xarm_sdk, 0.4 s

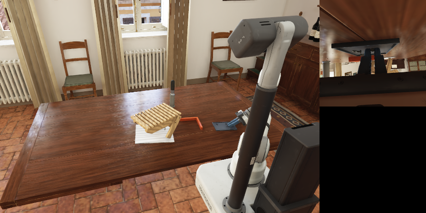R 526 -221 18, 16 80 -57, -98 20 0, 6. Base. Camera -505 575 874, 83 -23 -50, -27 -96 0
arm.set_servo_cartesian([525.8, -220.6, 18.1, 180.0, 55.0, -101.6])
arm.set_gripper_position(48)
base.move(0.0, 0.0, 0.0)

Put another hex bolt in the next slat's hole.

arm.set_servo_cartesian([527.1, -219.1, 32.7, 180.1, 54.8, -100.7])
arm.set_gripper_position(4)
base.move(0.0, 0.1, 0.0)
